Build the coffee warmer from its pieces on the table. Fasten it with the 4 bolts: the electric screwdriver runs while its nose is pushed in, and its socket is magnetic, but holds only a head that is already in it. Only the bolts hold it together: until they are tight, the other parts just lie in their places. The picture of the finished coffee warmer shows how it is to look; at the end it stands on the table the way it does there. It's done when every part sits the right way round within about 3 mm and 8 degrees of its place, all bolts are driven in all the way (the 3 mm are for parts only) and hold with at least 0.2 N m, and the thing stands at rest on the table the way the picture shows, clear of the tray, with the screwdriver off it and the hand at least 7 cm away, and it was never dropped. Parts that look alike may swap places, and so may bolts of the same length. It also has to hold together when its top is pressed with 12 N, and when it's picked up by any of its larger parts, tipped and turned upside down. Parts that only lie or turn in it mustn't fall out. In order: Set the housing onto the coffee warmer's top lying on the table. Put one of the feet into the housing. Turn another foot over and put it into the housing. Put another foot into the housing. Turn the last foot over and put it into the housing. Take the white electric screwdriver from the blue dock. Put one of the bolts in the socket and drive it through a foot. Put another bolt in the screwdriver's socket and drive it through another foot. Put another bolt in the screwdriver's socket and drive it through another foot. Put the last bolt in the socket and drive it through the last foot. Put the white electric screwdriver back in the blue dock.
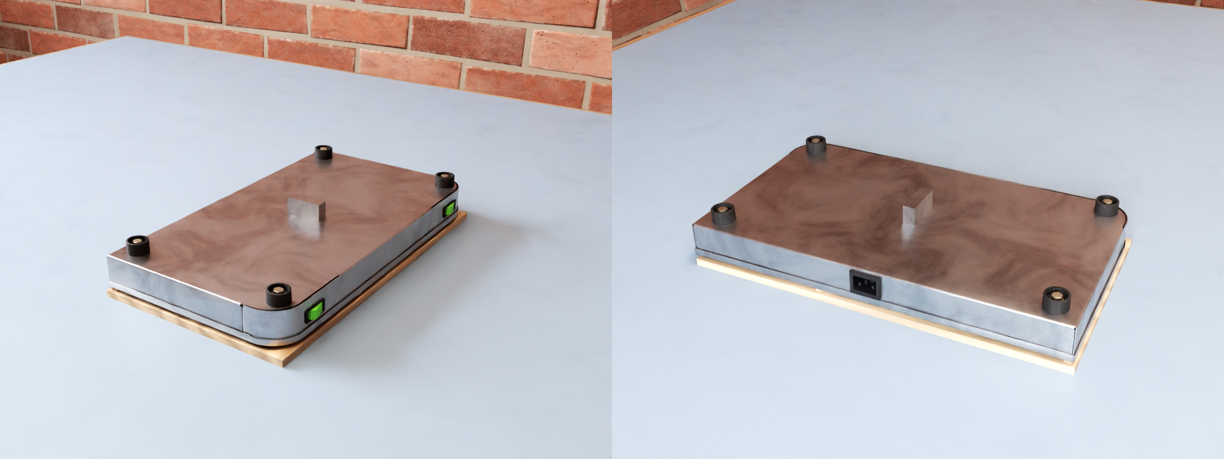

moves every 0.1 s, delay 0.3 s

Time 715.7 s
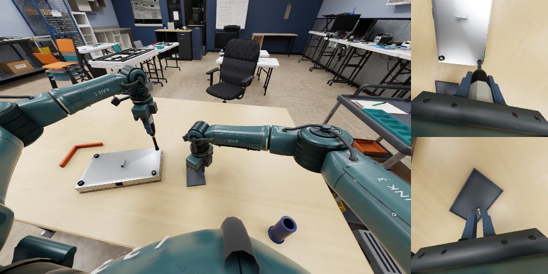C540 R496623334499600498559502581013e560551299 L443589366499600499498501600033e397542304 E510541

hold
L500504500
L500499500
L500492500
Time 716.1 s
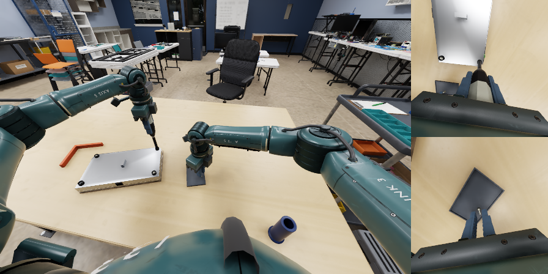C540 R496622334499600498559502581013e560551299 L443588366499600499498501600033e397542304 E510541

L500485499
L500479499
L500481499
L500490500
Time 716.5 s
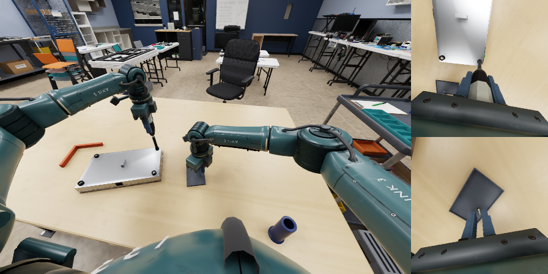C540 R496622333499600498559502581013e560551298 L443586365499600499498501600033e397541304 E510541

L500496500
hold
hold
hold
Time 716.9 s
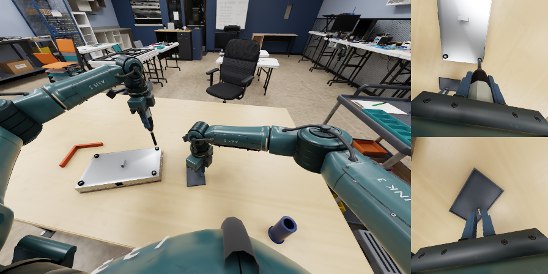C540 R496622334499600498559502581013e560551299 L443581365499600499498501600033e398539304 E510541

hold
L500499500
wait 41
R499500500
R497501501
R496502502
R496502502
R496503502
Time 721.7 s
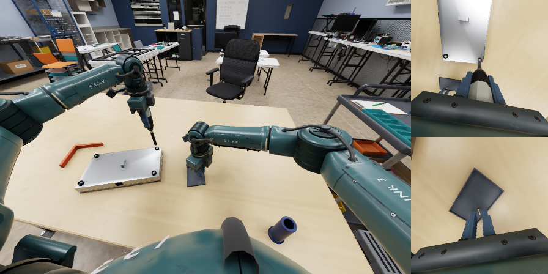C540 R496623334499600498559502581013e559551299 L443581365499600499498501600033e398539304 E510541

R497504501
R499505501
R500506500
R500506500
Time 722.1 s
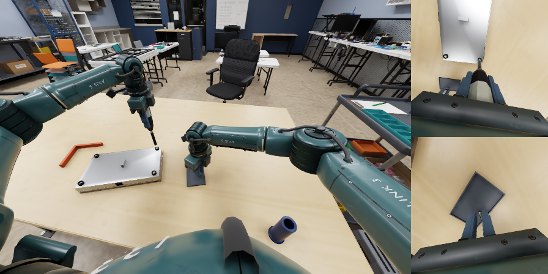C540 R494624335499600498559502581013e557552299 L443581365499600499498501600033e398539304 E510541

R500506501
R501505501
R501504500
R501503500
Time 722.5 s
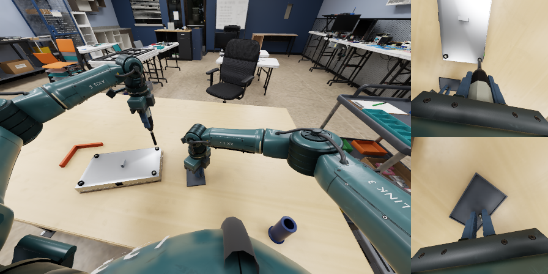C540 R494626335499600498559502581013e556553298 L443581365499600499498501600033e398539304 E510541

R500500500
hold
hold
hold
hold
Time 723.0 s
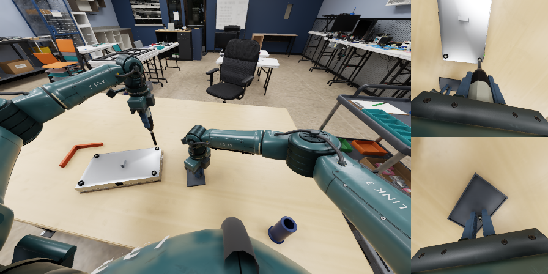C540 R494627335499600498559502581013e556553298 L443581365499600499498501600033e398539304 E510541

hold
R500500500500500500497
hold
R500500499500500500497
hold
R500500500500500500497
hold
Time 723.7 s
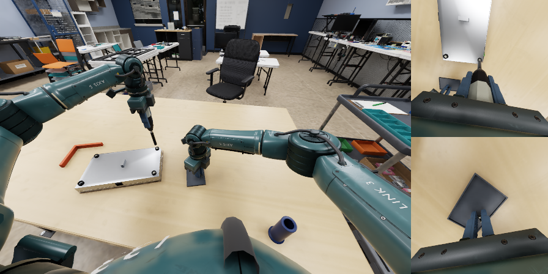C540 R494627335499600498559502581009e556553298 L443581365499600499498501600033e398539304 E510541

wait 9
R498500500
R495500501
R492500501
R491500501
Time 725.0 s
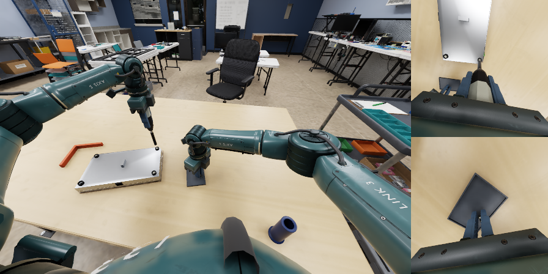C540 R494627335499600498559502580008e556553298 L443581365499600499498501600033e398539304 E510541

R492500501
R493500501500500500506
hold
hold
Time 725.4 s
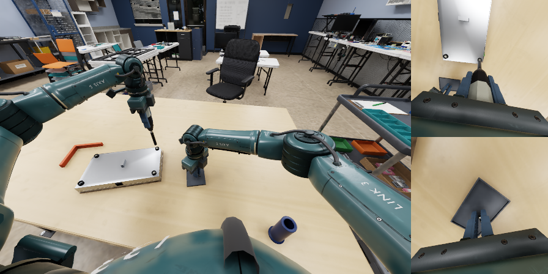C540 R491627335499600498559502581008e552554298 L443581365499600499498501600033e398539304 E510541

hold
R500499500
R500495500
R501491500500500500497
R507491495
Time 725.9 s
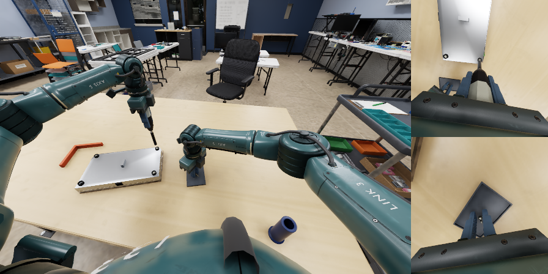C540 R490627336499600498559502580014e551554298 L443581365499600499498501600033e398539304 E510541

R512492491
R513494491
R510496493
R505498496
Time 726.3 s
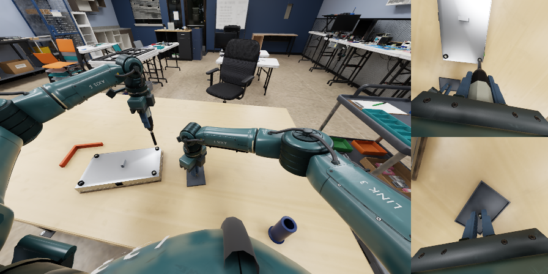C540 R492623334499600498559502581011e555552299 L443581365499600499498501600033e398539304 E510541

R502499499500500500503
hold
R500500500500500500497
hold
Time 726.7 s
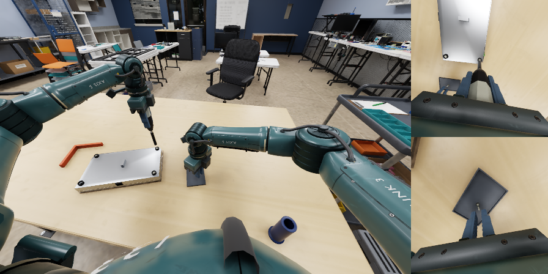C540 R495622332499600498559502580014e559551299 L443581365499600499498501600033e398539304 E510541

hold
hold
hold
hold
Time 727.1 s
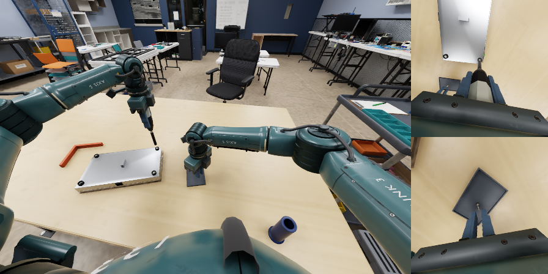C540 R495622332499600498559502580011e559551299 L443581365499600499498501600033e398539304 E510541

R500499500500500500503
hold
R500500500500500500497
hold
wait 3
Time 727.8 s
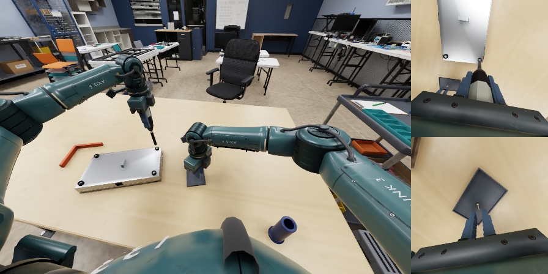C540 R495622332499600498559502580011e559551299 L443581365499600499498501600033e398539304 E510541

hold
R500499500500500500503
hold
R500500500500500500497
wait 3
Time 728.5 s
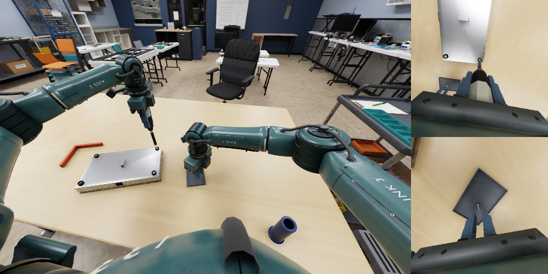C540 R495622332499600498559502580014e559551299 L443581365499600499498501600033e398539304 E510541

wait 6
R499501501
R498502502
R497503502
R497504501
R498505501
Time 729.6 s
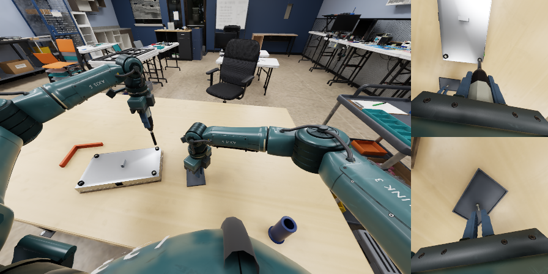C540 R494623333499600498559502580010e558551299 L443581365499600499498501600033e398539304 E510541

R499505501
R500506500
R500506500
R501505500
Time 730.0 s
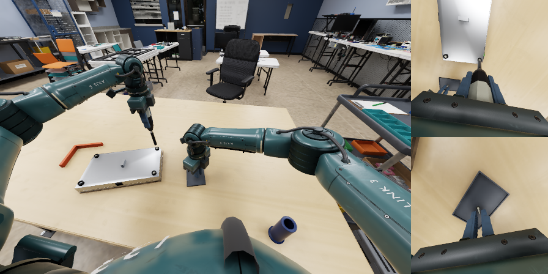C540 R494625333499600498559502580010e557552299 L443581365499600499498501600033e398539304 E510541

R501504500
R501504500
R500504500
R500500500
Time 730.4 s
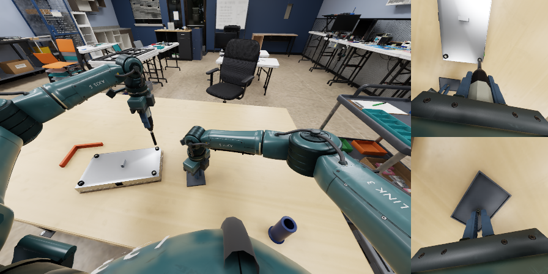C540 R494627333499600498559502580010e557553298 L443581365499600499498501600033e398539304 E510541

hold
hold
hold
hold
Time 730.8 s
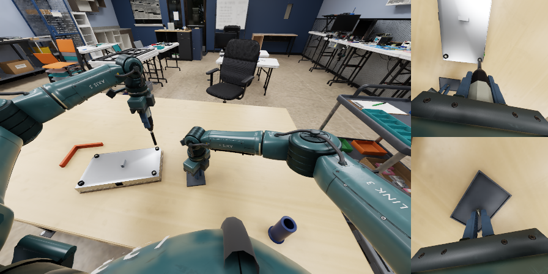C540 R494627333499600498559502580010e557553298 L443581365499600499498501600033e398539304 E510541

hold
R500500500500500500497
hold
hold
R500500500500500500497
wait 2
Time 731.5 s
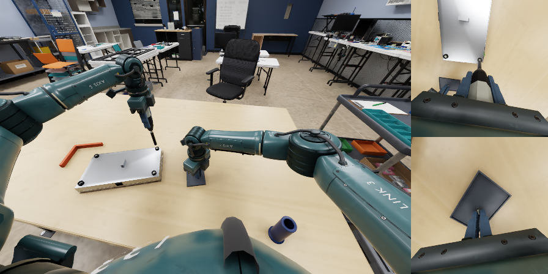C540 R494627333499600498559502580004e557553298 L443581365499600499498501600033e398539304 E510541

hold
hold
R500500499500500500507
hold
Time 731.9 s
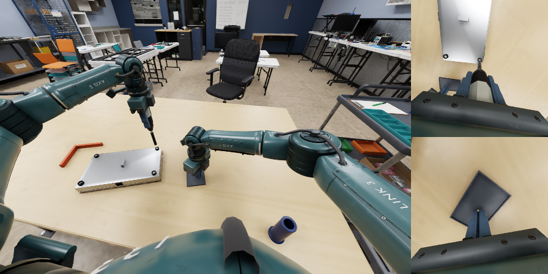C540 R494627333499600498559502580002e557553298 L443581365499600499498501600033e398539304 E510541

hold
hold
hold
hold
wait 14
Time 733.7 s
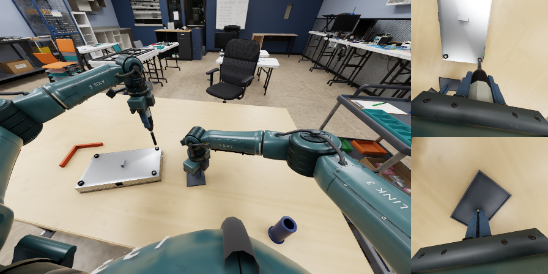C540 R494627333499600498559502580003e557553298 L443581365499600499498501600033e398539304 E510541

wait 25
R500498500 L502498499500501500500
R500493500 L506496497500503500500
R500485500 L515493492500506500500
R501476500501499502500 L526489486500510500500
R503472500501497507500 L536485481500515500500
R507476501502493516500 L542482478500518500500
R510483501504488523500 L546481477500519500500
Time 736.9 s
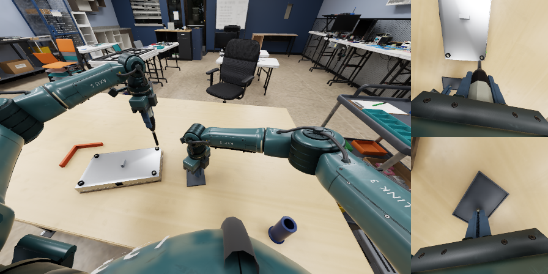C540 R494620333497600499558503581003e559550299 L451578361499600499509501600033e399539305 E510541

R512488501505486528500 L548481476500519500500
R512489500505485529500 L549481476500519500500e524483512
R512489500505485529500 L549481477500519500500e527478512
R512489500505485530500 L548481477500520500500e529474510
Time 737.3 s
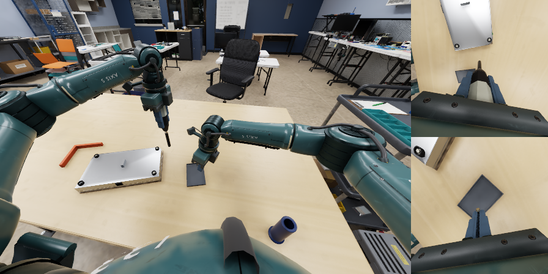C540 R497613334469595501544513589003e579551296 L468571352498600500533501594033e406536310 E510541

R513488500505486530500 L547481476499520499500
R515489499505486529500 L546482475499519500500
R514487499505485529500 L547481476500519500500e536481507
R514487498505484530500 L545483477500518500500e535475503
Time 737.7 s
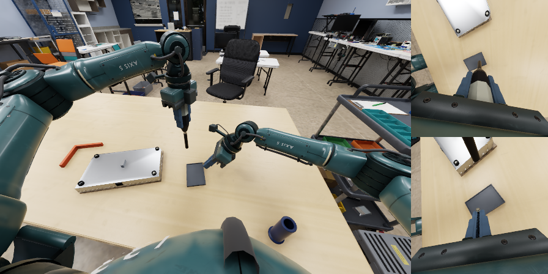C540 R503609334432573497516519597003e596564285 L488563342498600500558501581033e418526314 E510541

R515486497505485530500 L538489481500516499500
R513487496505486528500 L527498486500512499500
R508490495505487524500 L513506493
R501493495504490518500 L503510498
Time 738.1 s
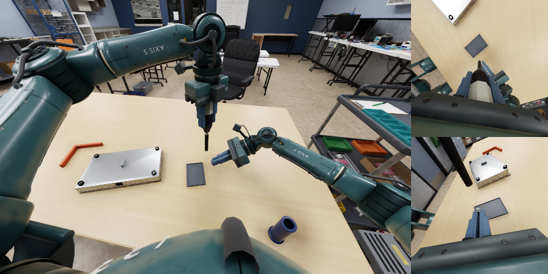C540 R509603334409539484488513598003e598577276 L506557332498600500577501563033e433519316 E510541

R493497495502495509500
R490500496 L499501500
R494501498500500500500
hold
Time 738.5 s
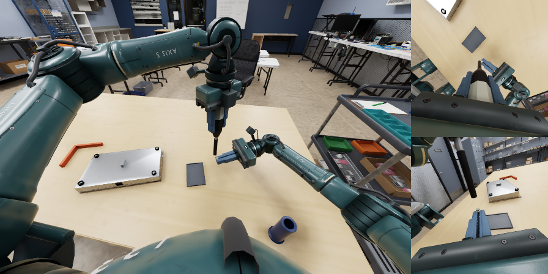C540 R510600332405515473473502596003e592583275 L510560330499600500580501559033e435520317 E510541

L500499500
hold
hold
hold
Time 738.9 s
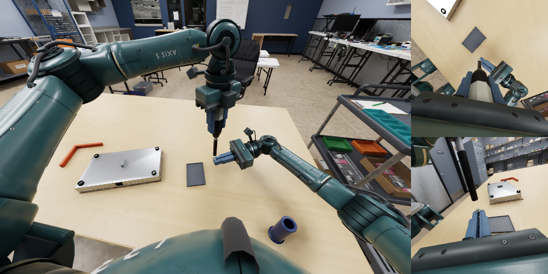C540 R508600331405515473473502596003e591583276 L510560330499600500580501559033e435520317 E510541

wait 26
L500501500
L500503500
L500505501
L500505501
L500505500
L500505499
L500505499
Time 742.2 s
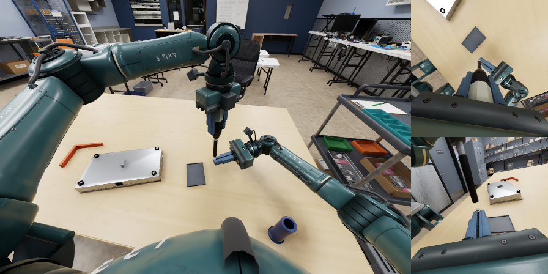C540 R508600331405515473473502596003e591583276 L510562330499600500580501560033e435521317 E510541

L500505500
L500505500
L500504500
L500504500
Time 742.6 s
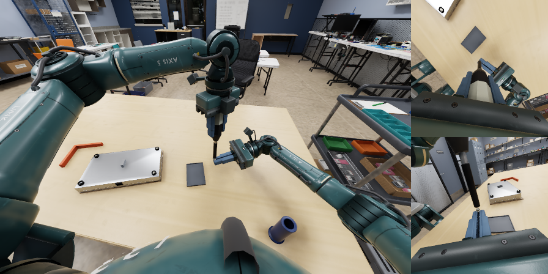C540 R508600331405515473473502596003e591583276 L510565330498600500580501559033e435523318 E510541

L500504500
R499498500499500503500 L500505501
R499497499499500506500 L500506500
R499497499498500508500 L500507500
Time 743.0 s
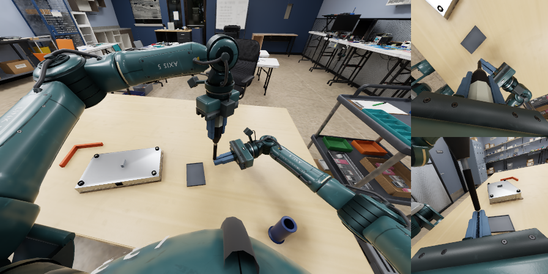C540 R508601331405516473473503596003e591583276 L510566330499600500580501559033e435523318 E510541

R499496499498500509500 L500508500
R499496500498500509500
R499498500498499507507
R499497500499499505500
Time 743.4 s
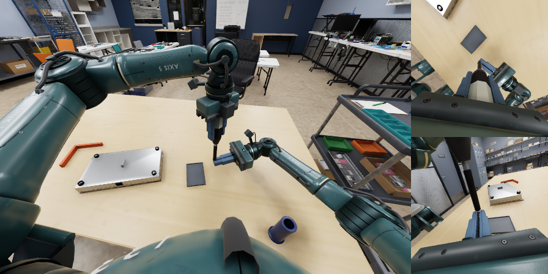C540 R508601331404509473473503596003e589586275 L510568330499600500580501560033e435524318 E510541

hold
hold
hold
hold
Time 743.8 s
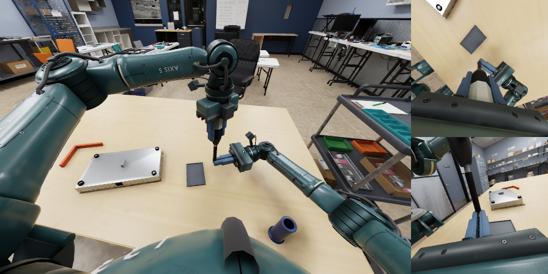C540 R508601331404500473473502596004e587588274 L510568330499600500580501560033e435524318 E510541

hold
hold
hold
hold
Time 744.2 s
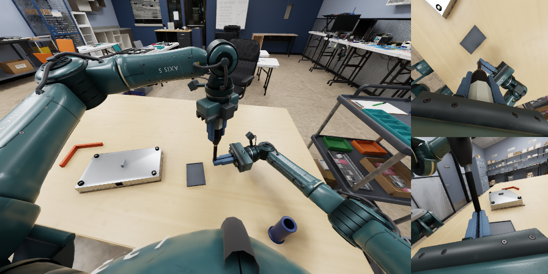C540 R508601331404500473473502596004e587588275 L510568330499600501580501560033e435524318 E510541

hold
hold
hold
R500498500
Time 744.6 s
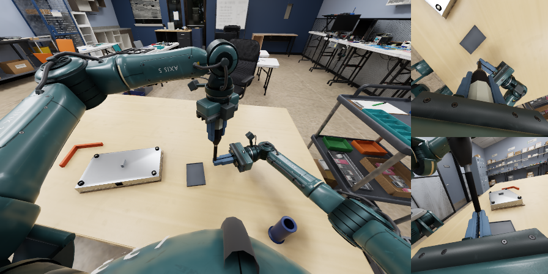C540 R508601331404500472472502596004e587588275 L510568330499600501580500560033e435524318 E510541

hold
hold
hold
hold
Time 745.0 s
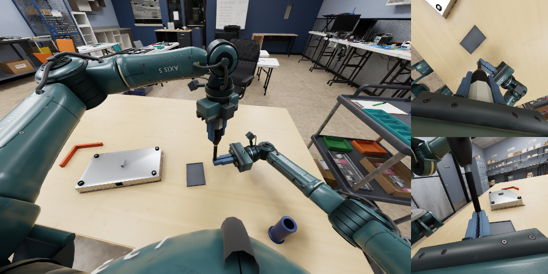C540 R508601331404501473473502596004e587587275 L510568330499600500580501560033e435524318 E510541

hold
hold
hold
hold
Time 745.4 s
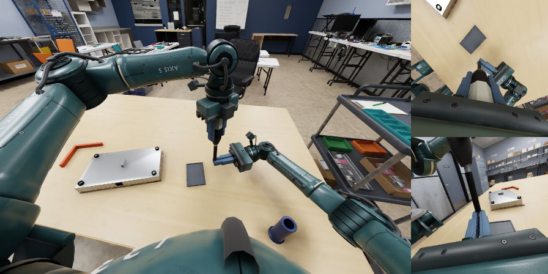C540 R508601331404500473473502596004e587588274 L510568330499600500580501560033e435524318 E510541

hold
hold
hold
hold
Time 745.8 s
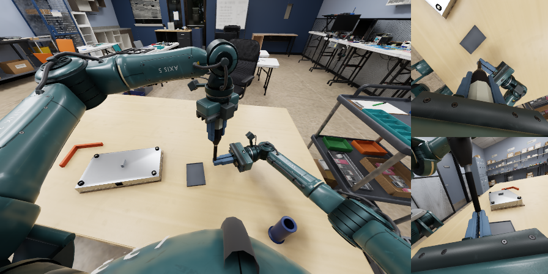C540 R508601331404500473473502596004e587588274 L510568330499600500580501560033e435524318 E510541

hold
hold
hold
hold
